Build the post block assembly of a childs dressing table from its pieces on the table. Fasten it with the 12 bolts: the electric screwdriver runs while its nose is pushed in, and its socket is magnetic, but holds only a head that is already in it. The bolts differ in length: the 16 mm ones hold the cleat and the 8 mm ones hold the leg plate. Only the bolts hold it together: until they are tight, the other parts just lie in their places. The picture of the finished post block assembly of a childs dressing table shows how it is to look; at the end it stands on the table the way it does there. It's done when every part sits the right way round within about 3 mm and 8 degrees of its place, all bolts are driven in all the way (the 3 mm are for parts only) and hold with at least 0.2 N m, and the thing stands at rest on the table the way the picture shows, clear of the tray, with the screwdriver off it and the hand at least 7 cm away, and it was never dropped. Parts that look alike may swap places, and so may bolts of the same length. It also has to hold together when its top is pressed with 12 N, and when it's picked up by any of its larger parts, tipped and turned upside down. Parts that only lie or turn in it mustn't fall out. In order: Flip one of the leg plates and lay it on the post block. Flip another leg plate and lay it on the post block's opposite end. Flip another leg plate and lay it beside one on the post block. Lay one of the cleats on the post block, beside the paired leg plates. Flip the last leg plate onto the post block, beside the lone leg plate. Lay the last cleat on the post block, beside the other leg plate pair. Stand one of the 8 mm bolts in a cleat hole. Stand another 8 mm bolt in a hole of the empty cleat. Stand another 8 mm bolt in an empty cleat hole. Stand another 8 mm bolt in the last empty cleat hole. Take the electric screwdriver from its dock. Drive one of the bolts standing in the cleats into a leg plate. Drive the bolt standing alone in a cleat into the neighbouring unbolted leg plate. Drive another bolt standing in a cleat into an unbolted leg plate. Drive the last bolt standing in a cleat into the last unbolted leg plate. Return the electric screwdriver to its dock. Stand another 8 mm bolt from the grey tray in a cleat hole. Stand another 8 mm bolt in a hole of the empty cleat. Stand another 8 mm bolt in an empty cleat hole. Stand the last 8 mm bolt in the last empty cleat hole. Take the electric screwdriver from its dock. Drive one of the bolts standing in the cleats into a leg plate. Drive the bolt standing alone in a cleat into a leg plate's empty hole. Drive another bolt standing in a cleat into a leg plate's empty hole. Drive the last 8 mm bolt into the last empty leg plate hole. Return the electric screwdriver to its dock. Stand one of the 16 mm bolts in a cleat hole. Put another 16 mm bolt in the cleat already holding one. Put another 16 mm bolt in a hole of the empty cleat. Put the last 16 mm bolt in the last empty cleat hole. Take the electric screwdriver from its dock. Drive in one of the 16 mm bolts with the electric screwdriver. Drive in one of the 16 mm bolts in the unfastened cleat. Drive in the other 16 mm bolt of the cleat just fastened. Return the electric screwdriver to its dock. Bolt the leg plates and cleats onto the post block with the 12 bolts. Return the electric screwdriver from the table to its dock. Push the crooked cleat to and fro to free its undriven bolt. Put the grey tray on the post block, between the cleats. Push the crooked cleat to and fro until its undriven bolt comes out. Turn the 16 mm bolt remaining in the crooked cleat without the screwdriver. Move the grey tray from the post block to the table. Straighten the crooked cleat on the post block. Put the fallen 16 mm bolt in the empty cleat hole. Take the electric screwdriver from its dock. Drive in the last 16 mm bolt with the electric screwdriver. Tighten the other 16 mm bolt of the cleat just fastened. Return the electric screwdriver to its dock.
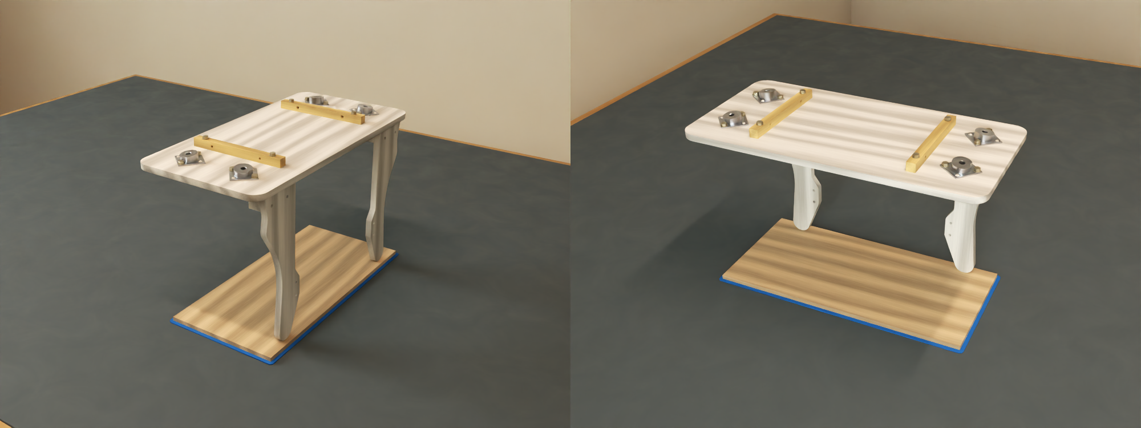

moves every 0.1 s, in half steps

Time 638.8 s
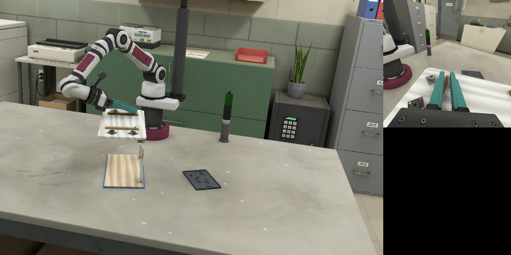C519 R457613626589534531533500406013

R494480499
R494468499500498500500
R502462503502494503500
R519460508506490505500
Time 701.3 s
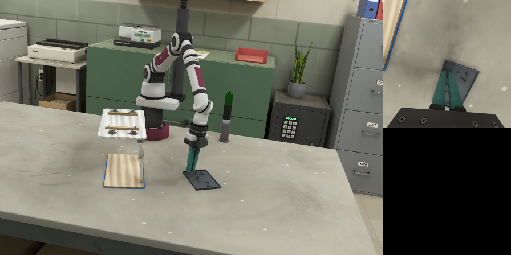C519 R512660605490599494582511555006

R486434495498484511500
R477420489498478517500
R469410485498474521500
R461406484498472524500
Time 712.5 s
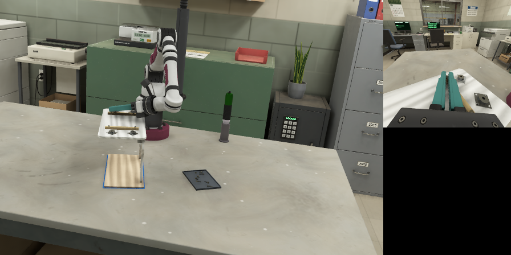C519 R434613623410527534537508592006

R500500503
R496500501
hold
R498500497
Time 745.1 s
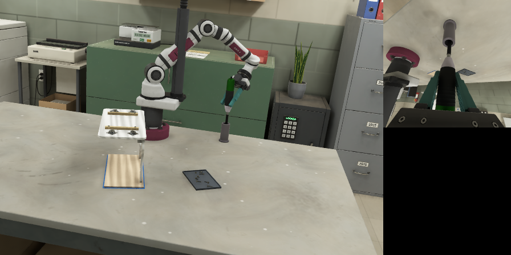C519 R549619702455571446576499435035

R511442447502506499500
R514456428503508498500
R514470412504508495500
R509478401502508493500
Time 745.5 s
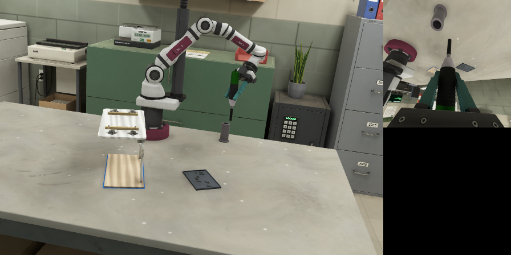C519 R551610689454574451572500431035

R505480396501508494500
R501480394501508494500
R494480395499508496500
R487478398499508496500
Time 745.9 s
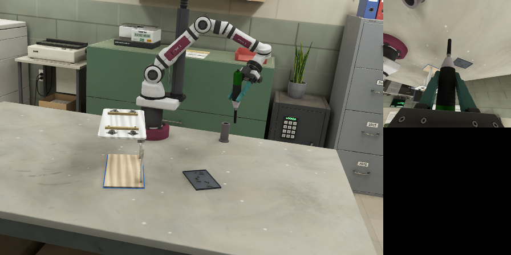C519 R552607670454577456568499427035

R481478400499508496500
R476478401496508495500
R468480404496508495500
R461480407498508497500
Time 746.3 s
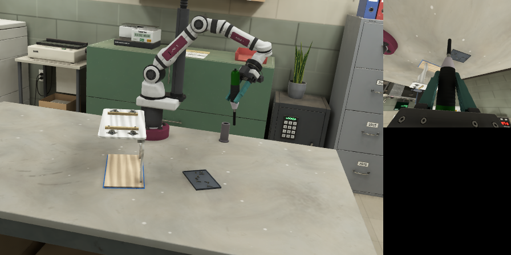C519 R546602646453578459563496422035

R455480406497508500500
R450478410496508501500
R444478412496508501500
R438476414497508500500
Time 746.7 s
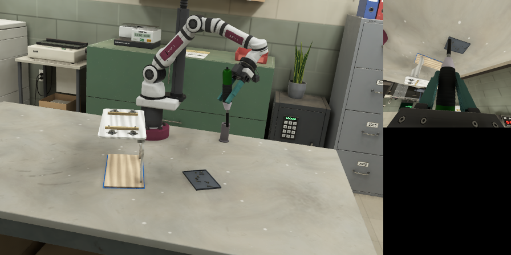C519 R537598630452578461558495419035

R435478416496508501500
R432478421497508502500
R425480426497508502500
R419480431497508502500
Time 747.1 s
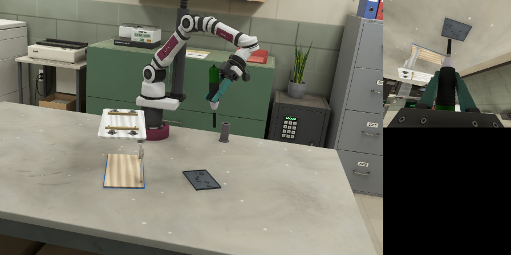C519 R521594611449578464552495415035

R412480436496508505500
R410480440496508505500
R411480444498510507500
R409480448499510506500
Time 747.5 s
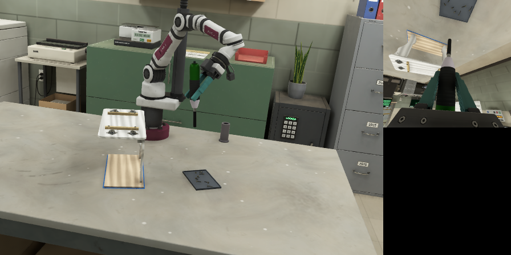C519 R503590598444576466546495412035

R407480452499508506500
R405480459499508506500
R402482465500508507500
R401482471500508507500
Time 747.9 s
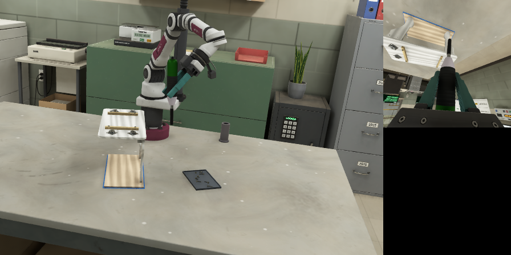C519 R486587590440574470541497409035

R401482477500508507500
R404484482500508507500
R415490486500508507500
R433498490499506506500
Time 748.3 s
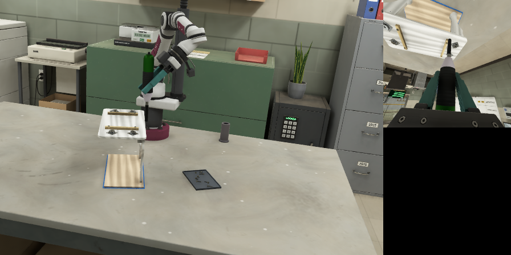C519 R463583585435572475535499406035

R456508495501504504500
R476514498
R492514499
R499510498
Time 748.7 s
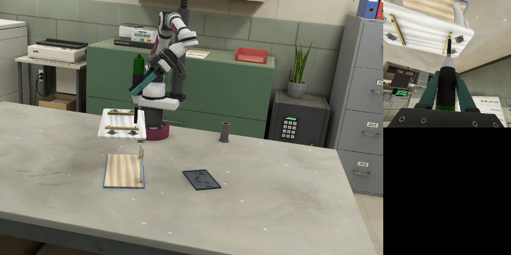C519 R457586584433570476534500406035

hold
hold
hold
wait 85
R500500503
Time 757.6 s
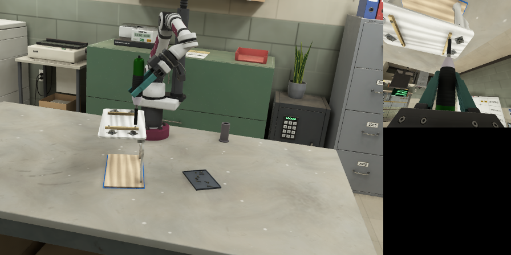C519 R457587584433570476534500406035

hold
R500502503
R498504501
R500506500
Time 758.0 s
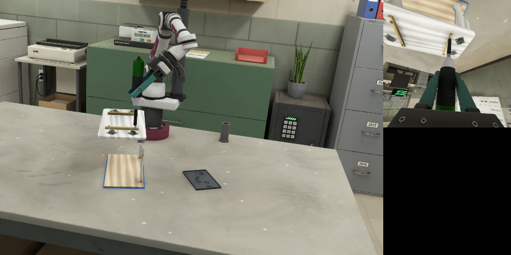C519 R457588584433570476534500406035

R500506500
R500506500
R500504500
R501504502
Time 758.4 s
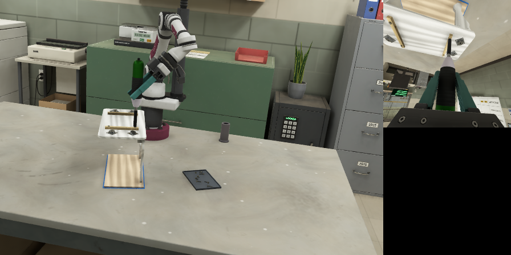C519 R457589584433570476534500406035

R501506502
R500508500
hold
hold
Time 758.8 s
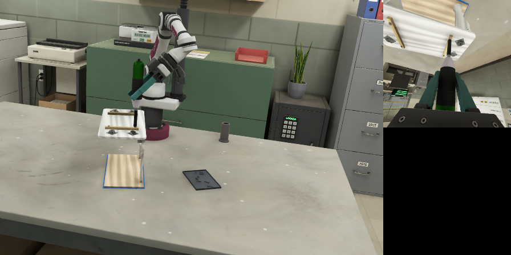C519 R457589584433571476534501406035

R500504500
hold
hold
hold
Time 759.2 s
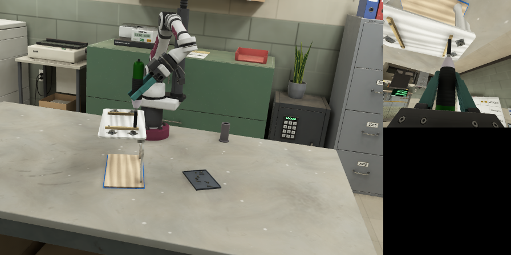C519 R457590584433570476534500406035

hold
hold
hold
hold
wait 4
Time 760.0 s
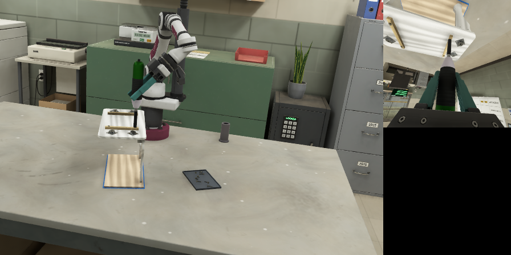C519 R457590584433570476534500406035

hold
hold
hold
hold
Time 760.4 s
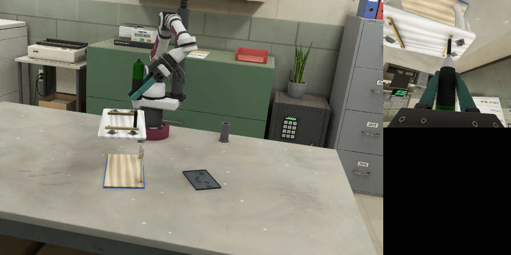C519 R457590584433570476534500406035

hold
hold
hold
hold
hold
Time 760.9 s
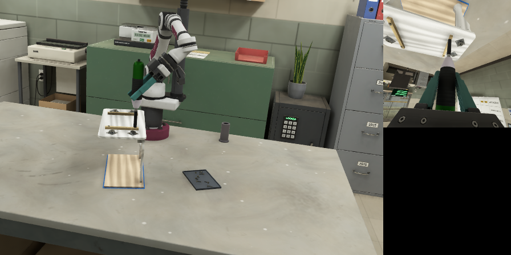C519 R457590584433570476534500406035

hold
hold
hold
hold
hold
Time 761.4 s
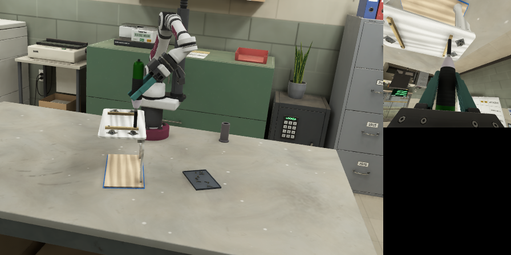C519 R457590584433570476534500406035

hold
hold
hold
hold
hold
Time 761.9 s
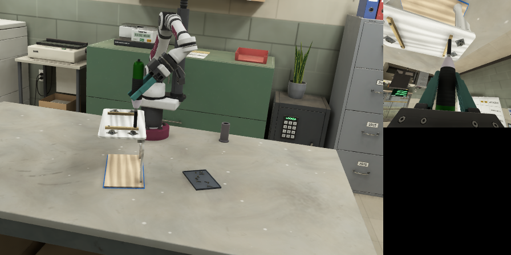C519 R457590584433570476534500406035

hold
R500500500
R500496500
R500486500
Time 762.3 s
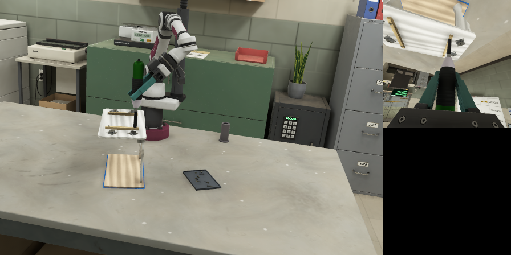C519 R457589584433570476534500406035

R500476500
R502470496
R503468490
R506474478
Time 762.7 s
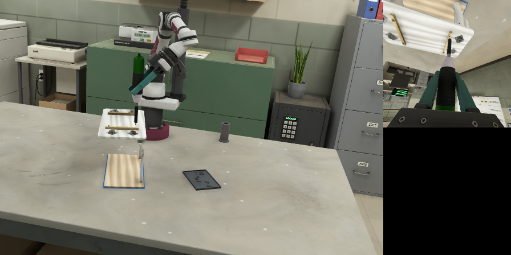C519 R457584584433571477534500406035

R511484462
R513498458
R513510463
R508516474
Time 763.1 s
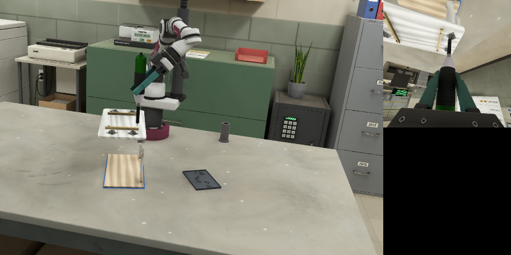C519 R460583576433571477533501406035

R504518489
R502516496
R500510500
hold
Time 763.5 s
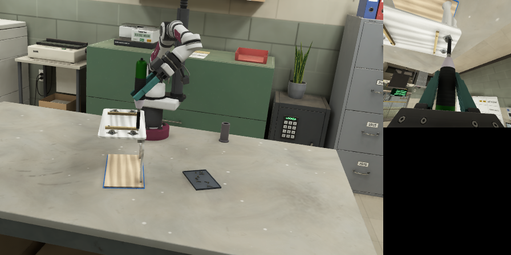C519 R460587574433570476534500406035

R501500502
hold
hold
hold
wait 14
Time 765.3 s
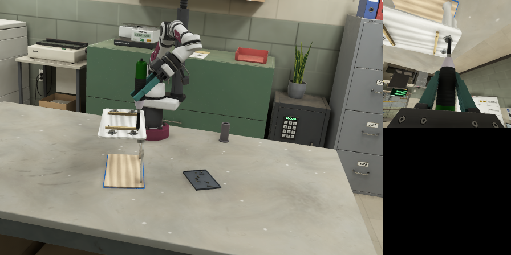C519 R460587574433570476534500406035

hold
hold
hold
hold
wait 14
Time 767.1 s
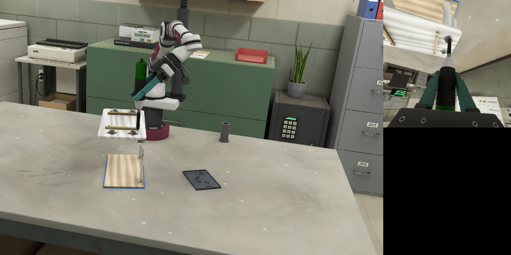C519 R460587574433570476534500406035

hold
hold
hold
hold
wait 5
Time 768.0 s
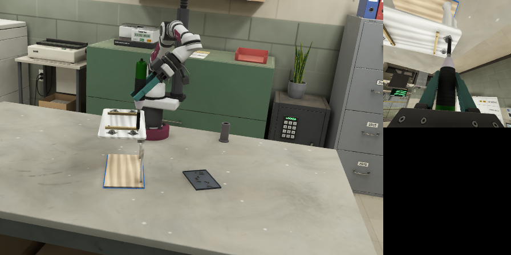C519 R460587574433570476534500406035

hold
hold
hold
hold
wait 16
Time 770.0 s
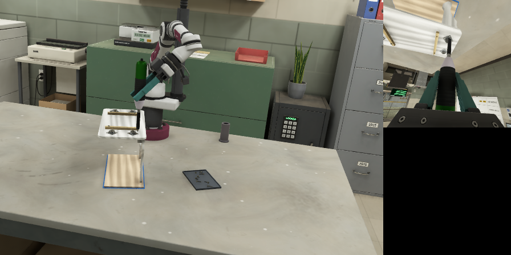C519 R460587574433570476534500406035

hold
hold
hold
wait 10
R498500501
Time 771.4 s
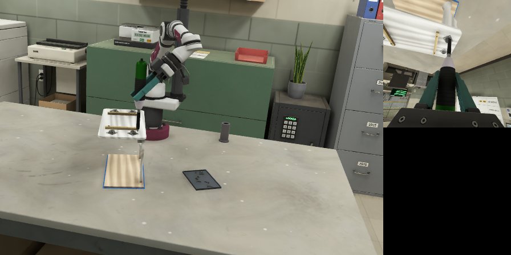C519 R460587574433570476534500406035

R498502501
R500504500
R500506500
R500506500
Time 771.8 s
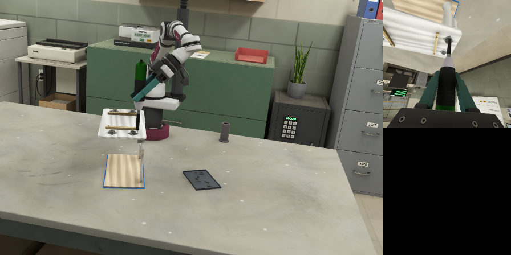C519 R460588574433570476534500406035

R501506502
R501506502
R500504500
R500504500
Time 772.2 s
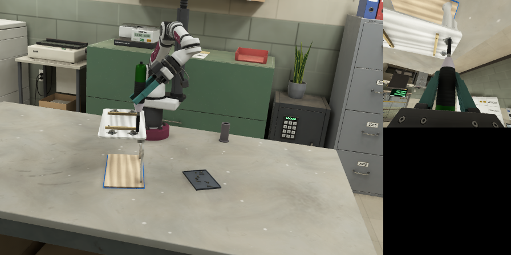C519 R460590575433570476534500406035

R501504502
R501504502
R500504500
R500506500
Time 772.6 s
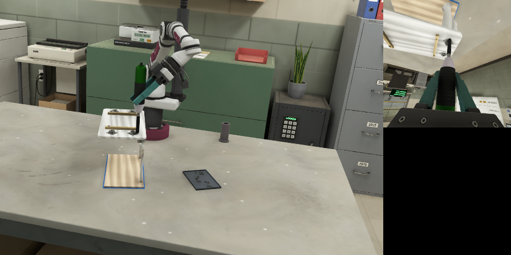C519 R460591575433570476534500406035

R500508500
hold
R500506500
hold
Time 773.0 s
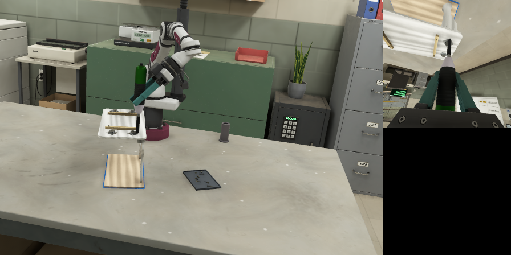C519 R460591575433570476534500406035

hold
hold
hold
hold
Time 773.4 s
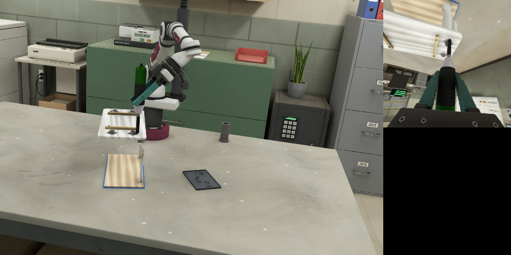C519 R460591575433570476534500406035

hold
hold
R498506501
hold
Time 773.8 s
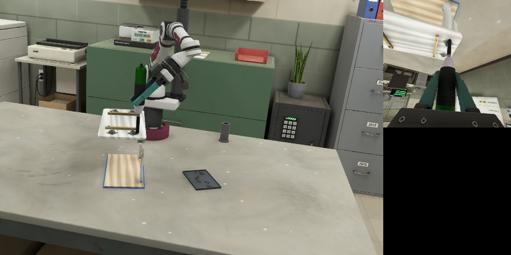C519 R460591575433570476534500406035

R500504500
hold
hold
R500506500
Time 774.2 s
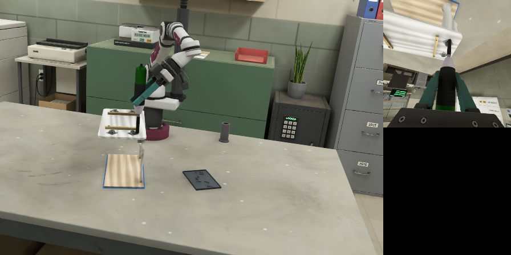C519 R460592575433570476534500406035

hold
hold
hold
hold
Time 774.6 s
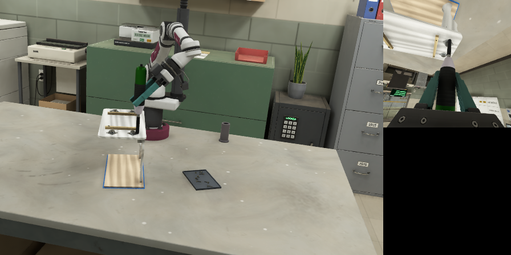C519 R460592575433570476534500406035

hold
R498506501
hold
R499506498
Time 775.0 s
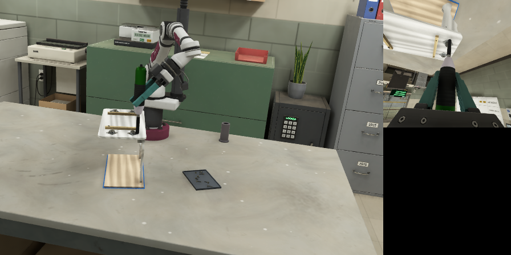C519 R460592575433570476534500406035

hold
hold
hold
hold
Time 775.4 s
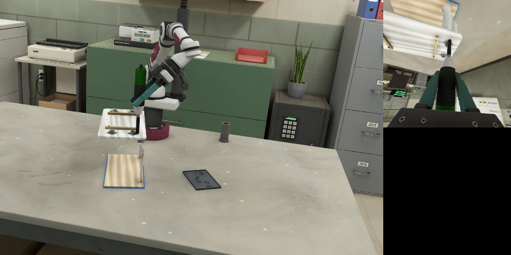C519 R460592575433570476534500406035

hold
hold
R497504500
hold
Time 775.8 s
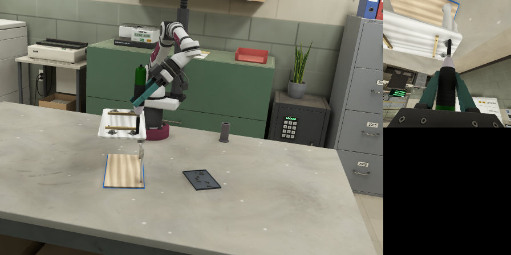C519 R460592575433571476534500406035

hold
hold
R500506500
hold
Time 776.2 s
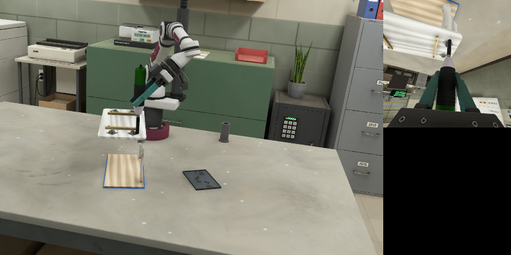C519 R460592575433571476534500406035

hold
hold
hold
hold
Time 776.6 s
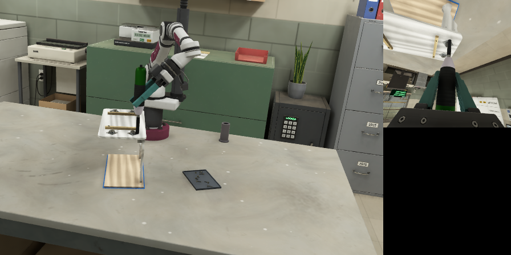C519 R460592575433570476534500406035

hold
hold
hold
hold
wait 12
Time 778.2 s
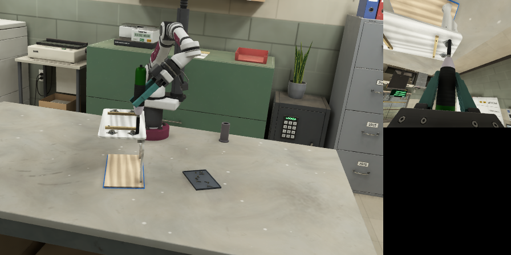C519 R460592575433570476534500406035

hold
hold
hold
hold
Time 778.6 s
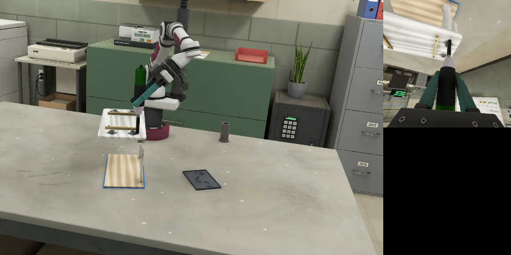C519 R460592575433570476534500406035

hold
hold
hold
hold
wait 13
